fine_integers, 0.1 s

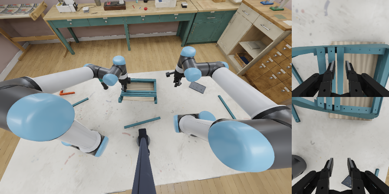R 379 -299 200, 1 0 -100, 100 -8 0, 36. L 419 111 129, -6 3 -100, 99 -14 -6, 26. Camera -94 -7 847, 49 -6 -87, -11 -99 0
37862,-29918,19970,23093,21259,67,3646,41929,11122,12920,-23204,-20207,321,2649

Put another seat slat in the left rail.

37846,-29941,19969,23090,21262,67,3645,41940,11114,13144,-23199,-20203,325,2647
